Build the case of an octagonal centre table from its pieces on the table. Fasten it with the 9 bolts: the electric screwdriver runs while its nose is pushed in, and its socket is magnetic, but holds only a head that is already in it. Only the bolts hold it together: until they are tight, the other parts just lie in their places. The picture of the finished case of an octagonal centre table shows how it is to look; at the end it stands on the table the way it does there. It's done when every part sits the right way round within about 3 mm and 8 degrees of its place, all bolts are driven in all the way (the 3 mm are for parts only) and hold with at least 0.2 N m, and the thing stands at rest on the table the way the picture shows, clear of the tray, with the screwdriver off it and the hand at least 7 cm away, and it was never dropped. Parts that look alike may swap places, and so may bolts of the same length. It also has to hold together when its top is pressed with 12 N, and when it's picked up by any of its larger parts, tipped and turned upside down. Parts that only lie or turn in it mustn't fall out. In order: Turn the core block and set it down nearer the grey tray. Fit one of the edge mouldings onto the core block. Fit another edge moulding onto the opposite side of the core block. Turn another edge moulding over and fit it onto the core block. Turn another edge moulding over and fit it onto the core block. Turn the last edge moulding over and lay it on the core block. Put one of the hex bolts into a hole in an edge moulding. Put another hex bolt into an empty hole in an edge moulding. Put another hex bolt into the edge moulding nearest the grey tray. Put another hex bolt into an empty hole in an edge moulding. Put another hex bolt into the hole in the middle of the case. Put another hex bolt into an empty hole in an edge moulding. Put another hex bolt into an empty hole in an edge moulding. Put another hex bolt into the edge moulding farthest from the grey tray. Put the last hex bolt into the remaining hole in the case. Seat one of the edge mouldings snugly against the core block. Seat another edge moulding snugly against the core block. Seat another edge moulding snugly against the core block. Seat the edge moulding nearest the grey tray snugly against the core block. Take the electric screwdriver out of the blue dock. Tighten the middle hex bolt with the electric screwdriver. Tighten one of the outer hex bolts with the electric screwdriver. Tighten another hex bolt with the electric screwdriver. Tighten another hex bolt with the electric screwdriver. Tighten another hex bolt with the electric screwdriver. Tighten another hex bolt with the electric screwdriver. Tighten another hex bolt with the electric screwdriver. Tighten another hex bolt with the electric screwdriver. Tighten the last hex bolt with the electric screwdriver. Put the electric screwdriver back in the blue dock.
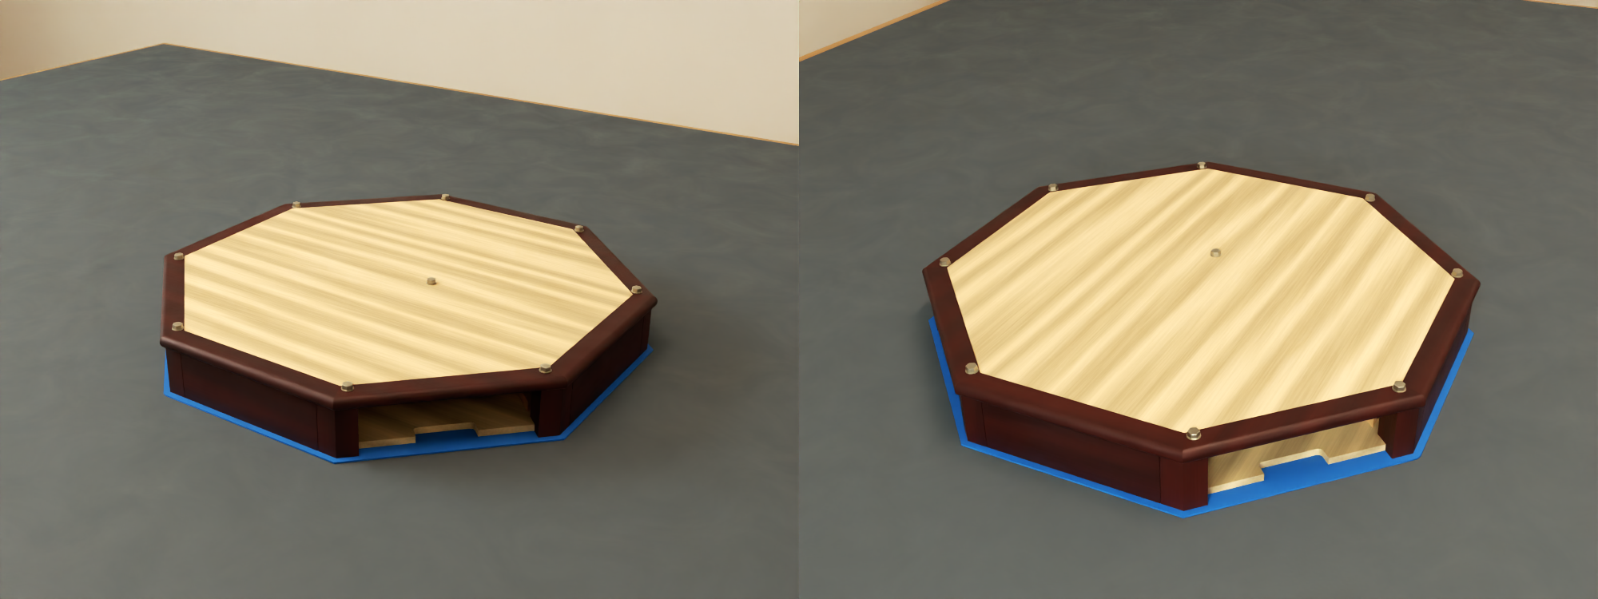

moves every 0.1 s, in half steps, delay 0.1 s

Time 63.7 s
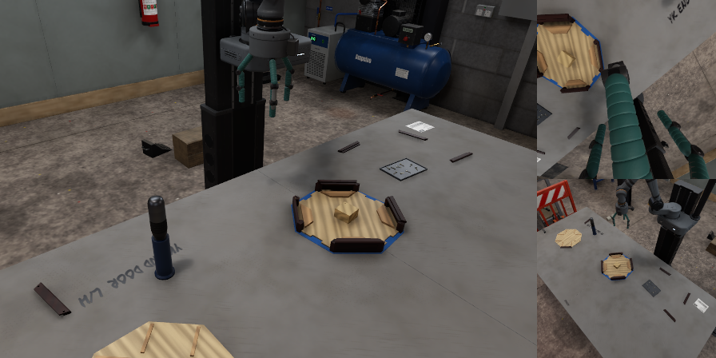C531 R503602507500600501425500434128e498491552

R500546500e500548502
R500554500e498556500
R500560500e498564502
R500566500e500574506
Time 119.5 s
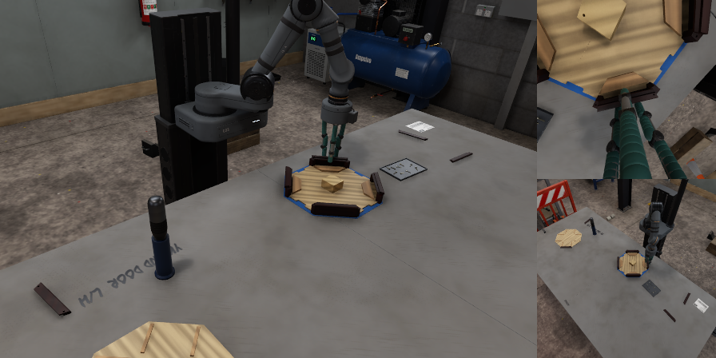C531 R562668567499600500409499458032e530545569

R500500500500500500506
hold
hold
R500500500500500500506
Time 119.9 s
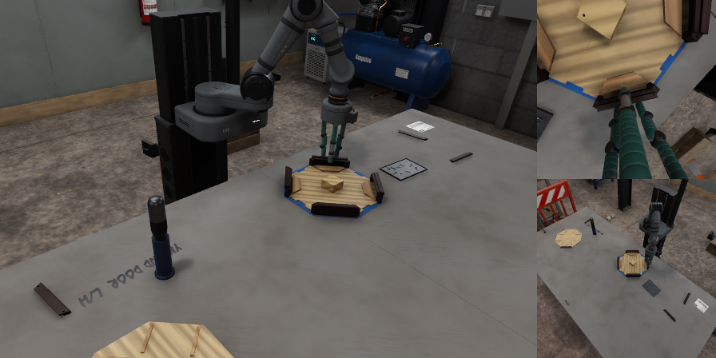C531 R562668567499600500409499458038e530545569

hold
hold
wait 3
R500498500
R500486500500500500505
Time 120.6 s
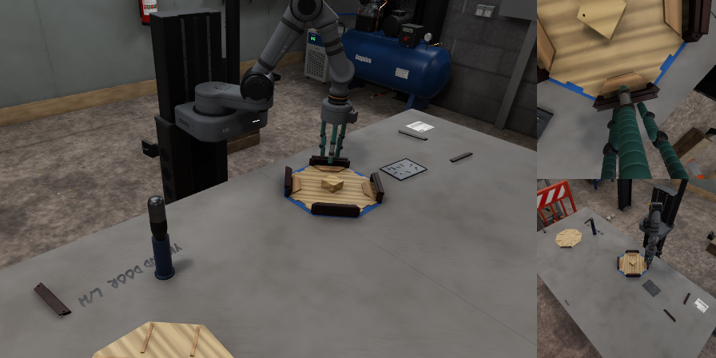C531 R562668567499600500409499458044e530545569

R500468498
R499460482
R497464462500500500497
R497474452
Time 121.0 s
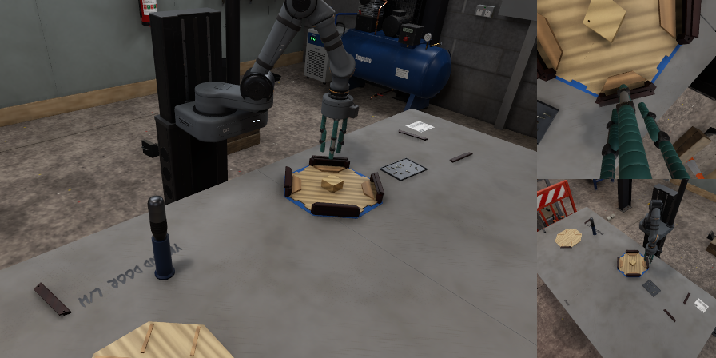C531 R562662566500600500409500458049e525543569

R495480454
R496488470
R499496488
hold
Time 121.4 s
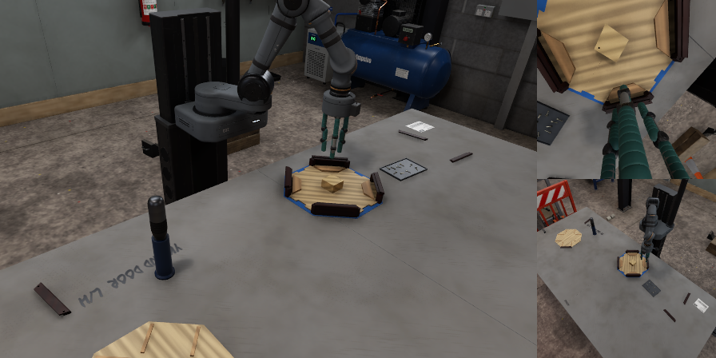C531 R561658557500600500409500458046e521541564

hold
hold
hold
hold
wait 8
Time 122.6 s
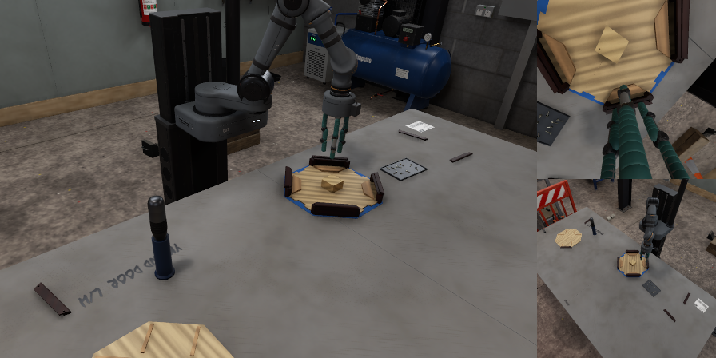C531 R561658557500600500409500458046e521541564

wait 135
B500502500
B500508500
B500516500
B500524500
B500532500
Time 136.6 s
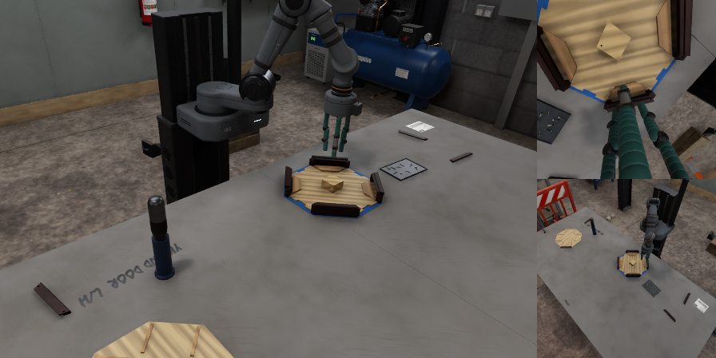C531 R563658559500600500409500458046e523541566

B500539500
B500545500
B500551500
B500556500
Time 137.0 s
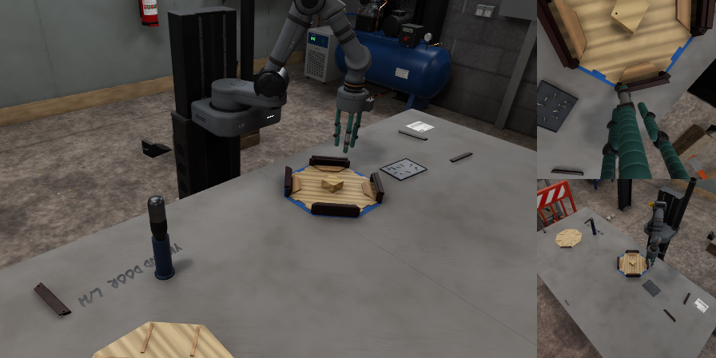C531 R576658570500600500409500458046e536541577

B500560500
B500564500
B500567500
B500569500
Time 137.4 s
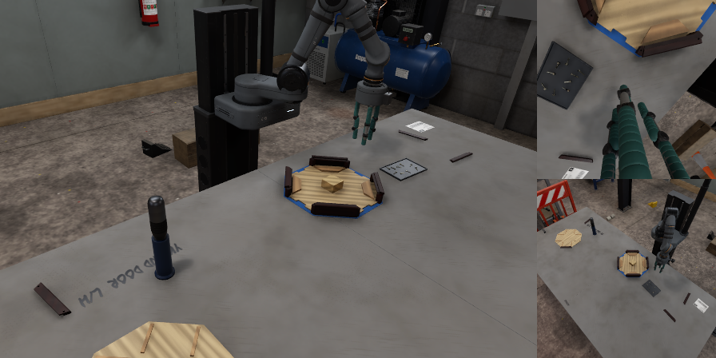C531 R595658587500600500409500458046e555541594

B500570500
B500571500
B500570500
B500568500
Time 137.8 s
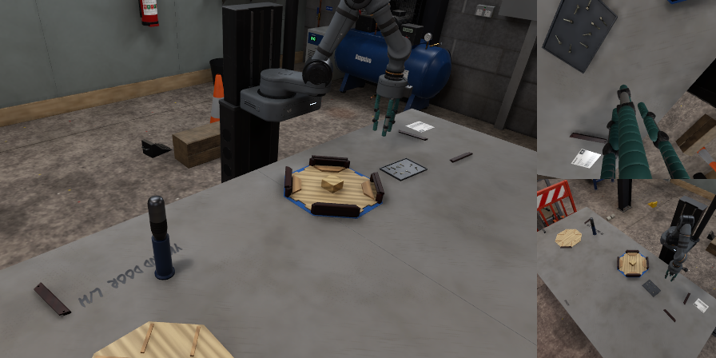C531 R619658607500600500409500458046e579541614

B500565500
B500562500
B500558500
B500553500
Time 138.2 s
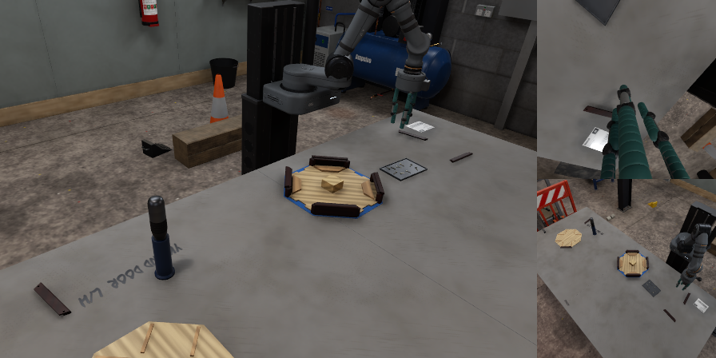C531 R641658626499600500409499458046e601541633

B500547500
B499541500
B499535500
B501528500
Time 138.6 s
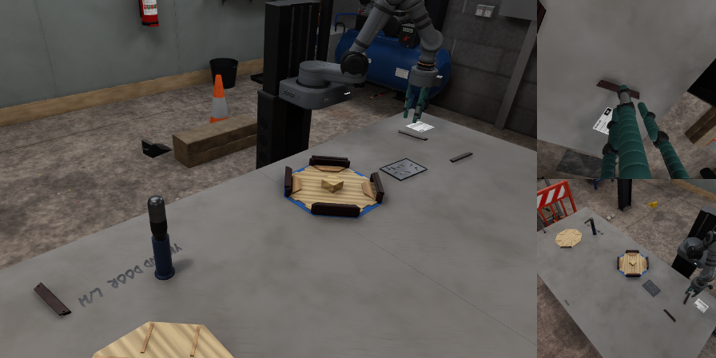C531 R657658640499600500409499458046e617541647

B501520500
B499512500
hold
hold
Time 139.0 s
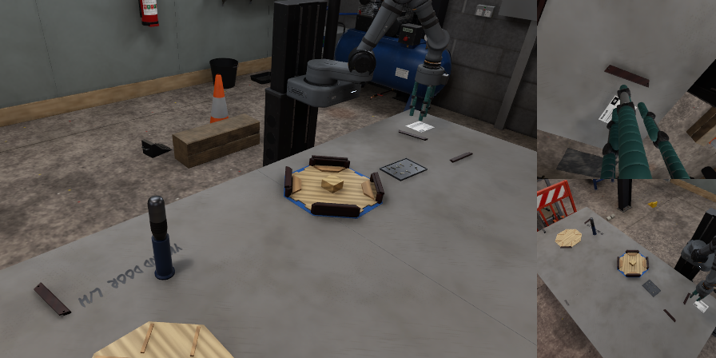C531 R664658646499600500409499458046e624541653

hold
hold
hold
hold
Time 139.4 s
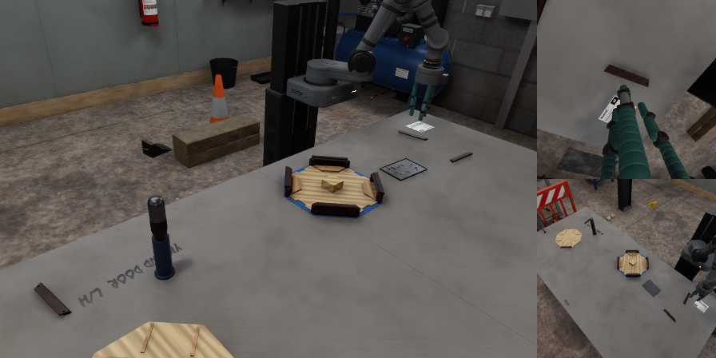C531 R664658646500600500409500458046e624541653

hold
hold
hold
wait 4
R502500498500504500500
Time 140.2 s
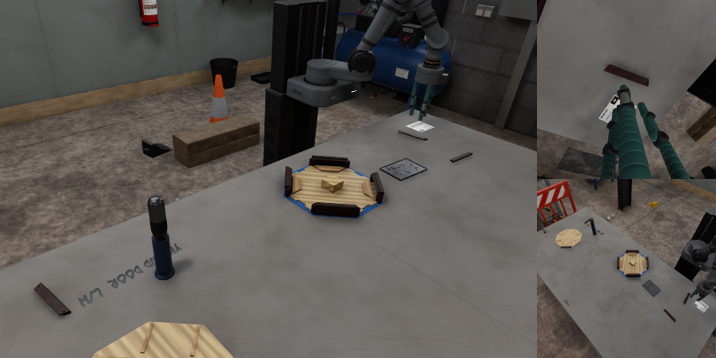C531 R664658646500600500409500458046e624541653

R507502483500522500500
R514502469500544500500
R522504450500568500500
R528506438500586500500
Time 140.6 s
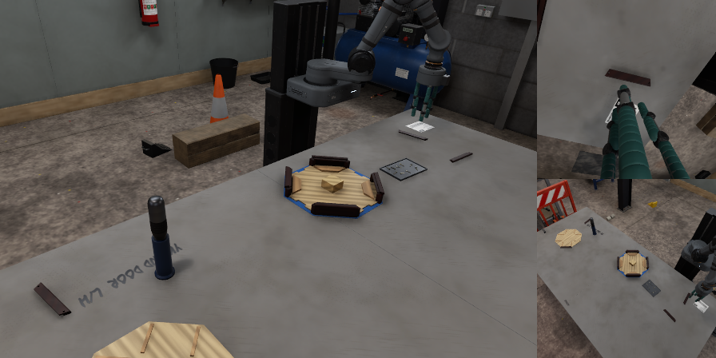C531 R665658643499600500403500474046e625542652

R529506432500594500500
R529506432498596500500
R529506432498596500500
R529506432498596500504
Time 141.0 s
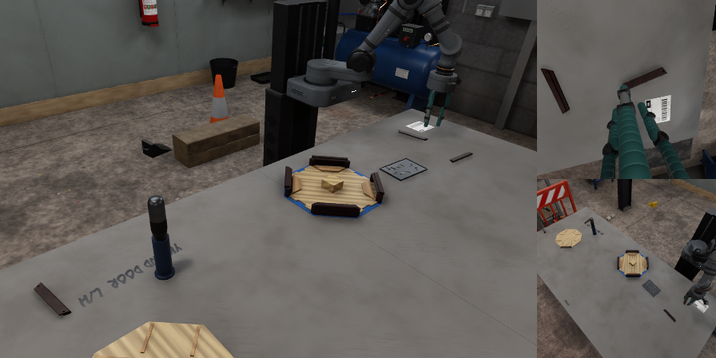C531 R672659629499600501409499542046e632546645

R531506432498596500500
R531504432498596498500
R531504432496596498497
R531506434498596500500
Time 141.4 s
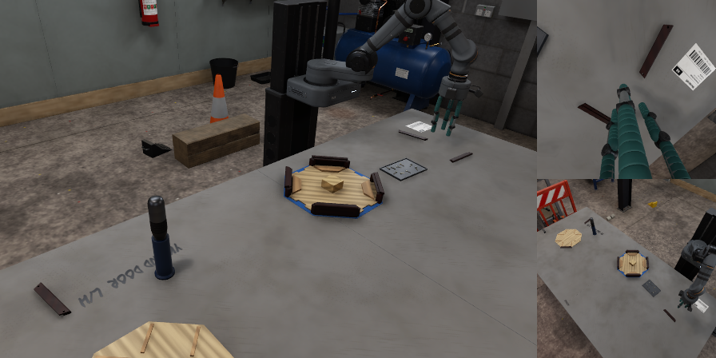C531 R678660614499600501461499592050e637552637

R531506436498594500500
R528508438498586500500
R519514459498560498500
R509522479498530498500
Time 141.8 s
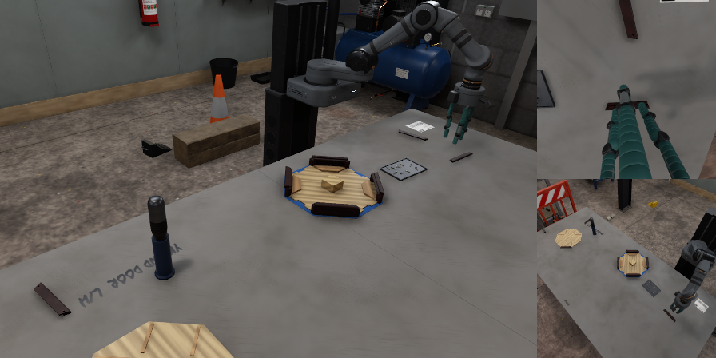C531 R685662599499600501530500595048e643560629

R504516494
hold
hold
hold
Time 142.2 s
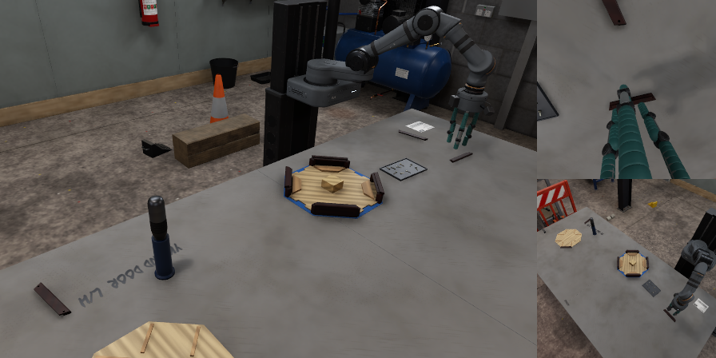C531 R686665597499600500543500590048e644563627

hold
hold
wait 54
R508508495
R517520487
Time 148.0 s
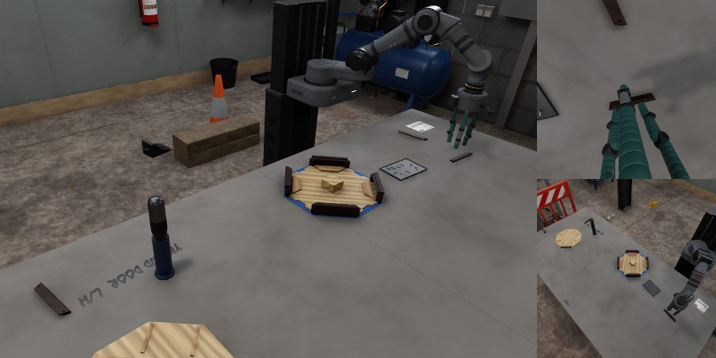C531 R686665597499600500542500591048e644563627

R525530480
R528534478
R523532482
R515528489498502498500
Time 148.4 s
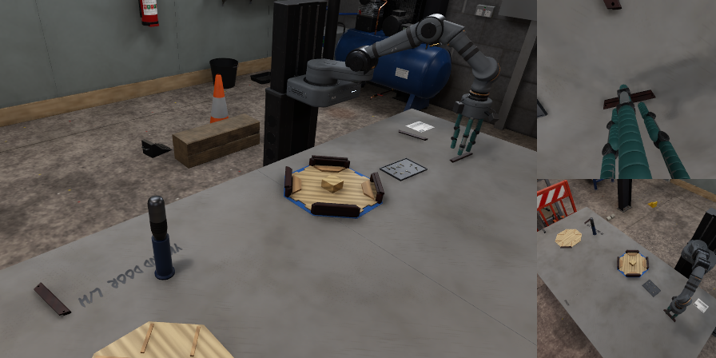C531 R691671593499600500542500591048e648570623

R508522495
R504518500500500498500
R500512500
hold
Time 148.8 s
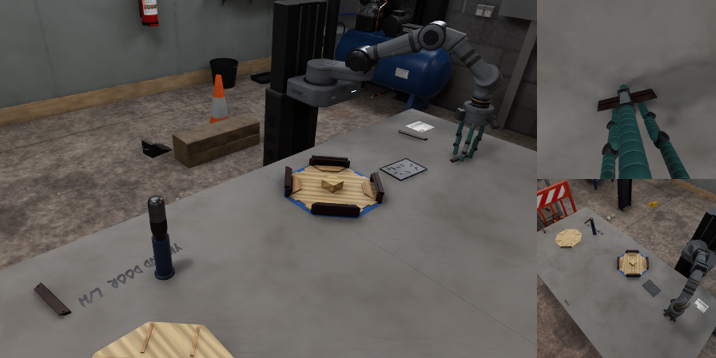C531 R693676592499600500543500590048e650575622

hold
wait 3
R500504498500500500475
hold
hold
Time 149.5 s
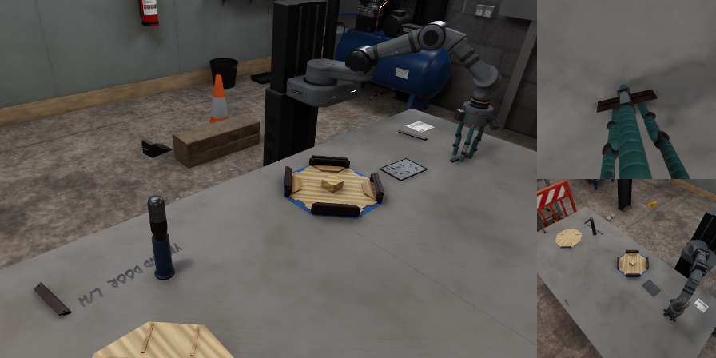C531 R693676592500600500543500590048e650575622

hold
hold
hold
hold
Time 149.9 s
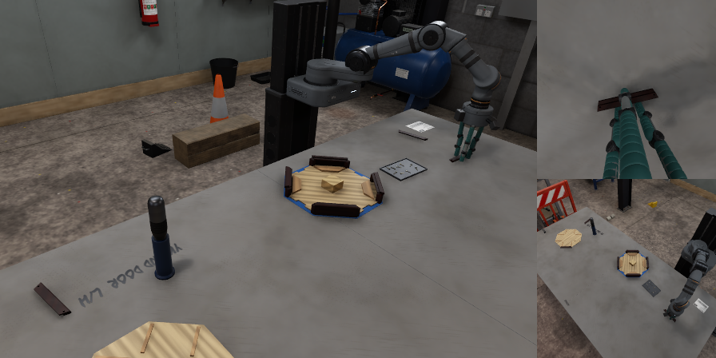C531 R693676591500600500543500590032e650575622

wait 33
R500498500
R500486500
R500472500
R500468500
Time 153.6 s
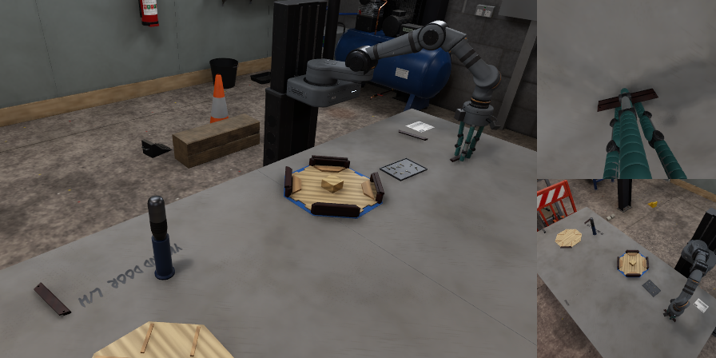C531 R693675591500600500543500590032e650574622

R500474500
R500488500500500502500
hold
hold
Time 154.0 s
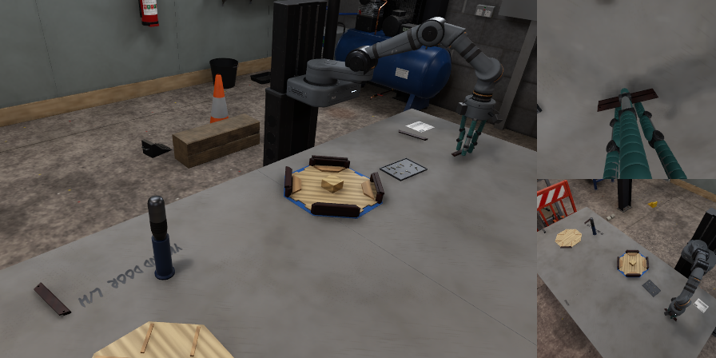C531 R693670591500600500543500590032e649572623

hold
hold
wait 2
B500494500
B500483500
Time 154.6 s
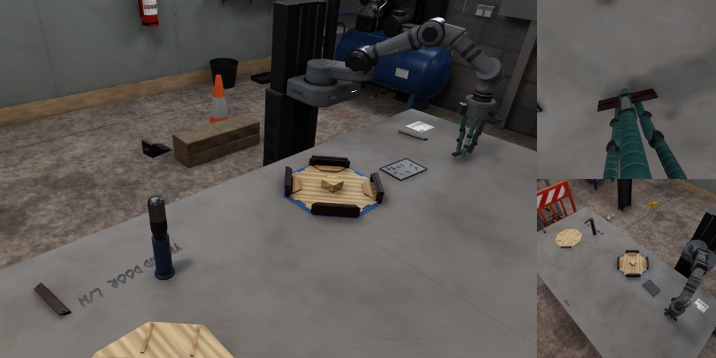C531 R693670591499600500543500590032e649572623

B500470500
B500458500
B500448500
B501442500
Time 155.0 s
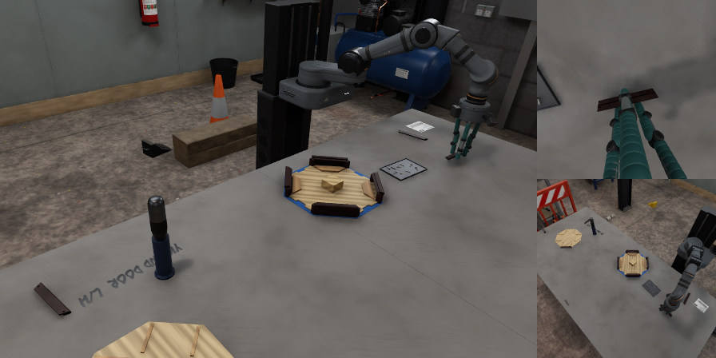C531 R682670582499600500543501590032e640572615

B501439500
B500438500
B500439500
B500444500
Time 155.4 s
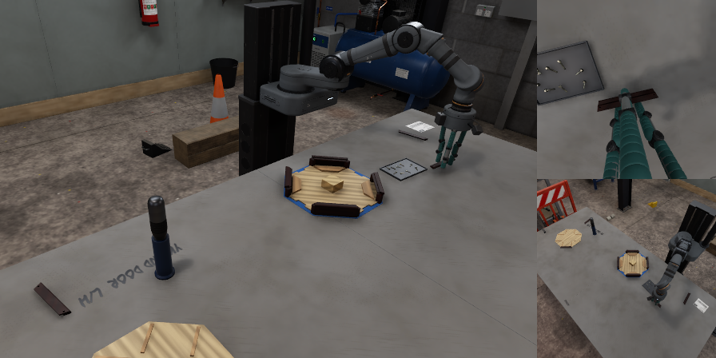C531 R661670564499600500543500590032e620572597

B500452500
B500462500
B500473500
B500486500
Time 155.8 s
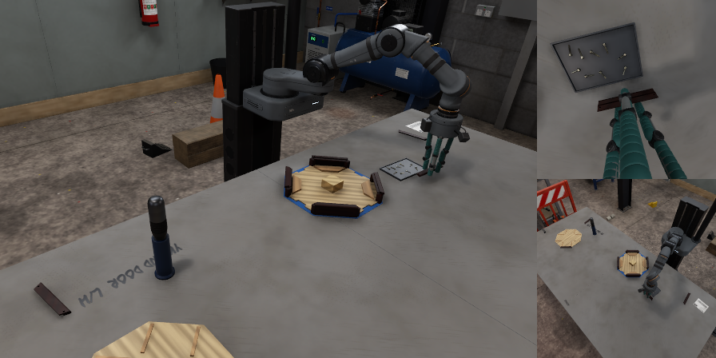C531 R646670551500600500543500590032e604572583

hold
hold
hold
hold
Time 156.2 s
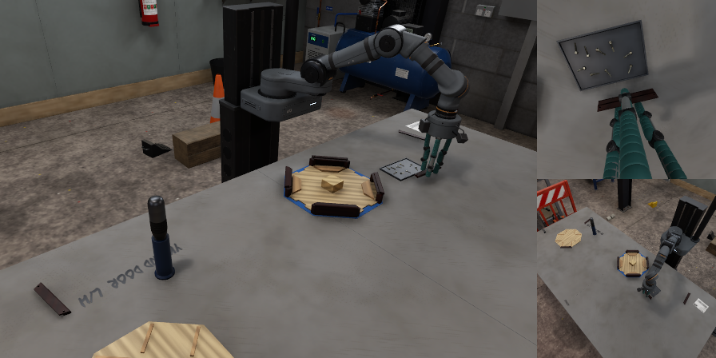C531 R645670550499600500543501590032e601572581

hold
hold
hold
hold
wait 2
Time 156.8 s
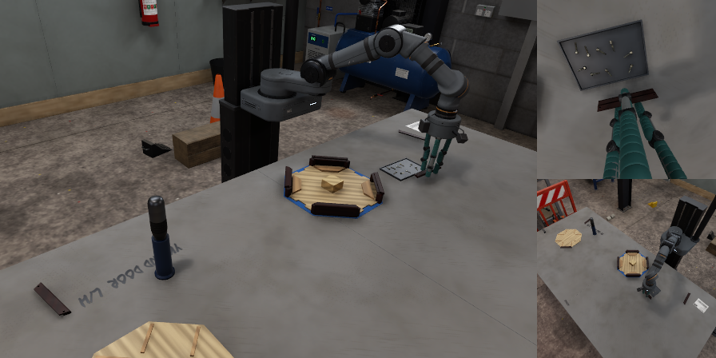C531 R645670550499600500543500590032e601572581

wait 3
R498488498
R494470496
R485460489
R474460480
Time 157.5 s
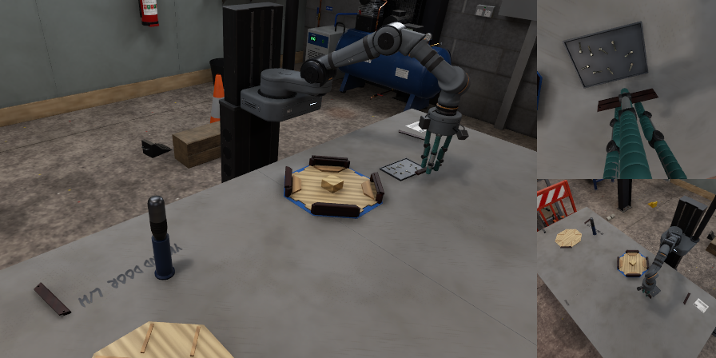C531 R644666549500600500543500590032e600570581

R457472465500498500500
R438486448500496500500
R427496439502496500500
R425500437502496502500
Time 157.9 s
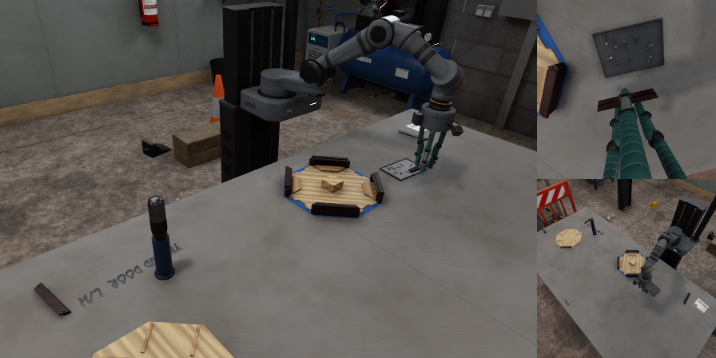C531 R633660540500600499541501591032e593565578

R425500437500496502500
R425500435500496500500
R423500435500496500500
R423500435500496500500
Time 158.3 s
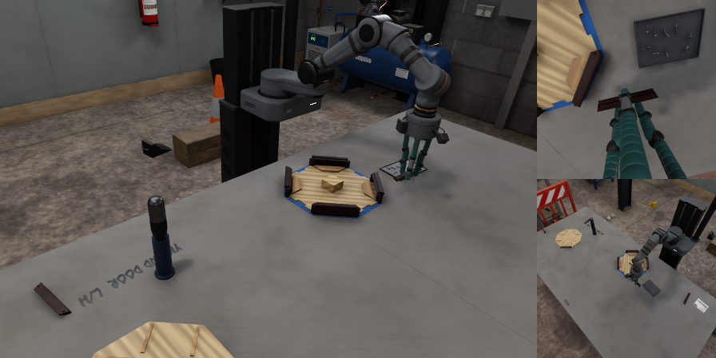C531 R617661526500600500538500593032e584563569

R425500437498496502500
R425500439498496502500
R425500439500496500500
R425500437
